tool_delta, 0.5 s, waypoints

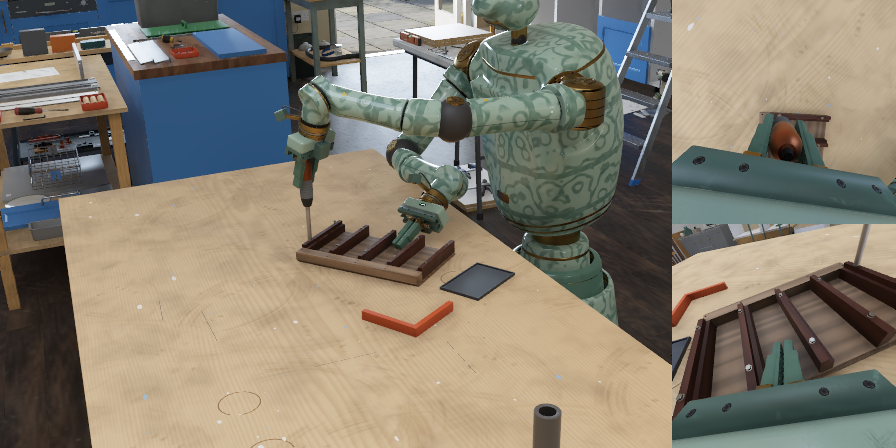R 102 815 1863, -63 46 -62, -70 1 71, 3. L -111 651 1879, -24 95 19, 65 1 76, 30. Base. Camera 1598, -2 38 93, 100 6 0

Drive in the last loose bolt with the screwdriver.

R496501502500499500504 L499499506499500500490 B500500500
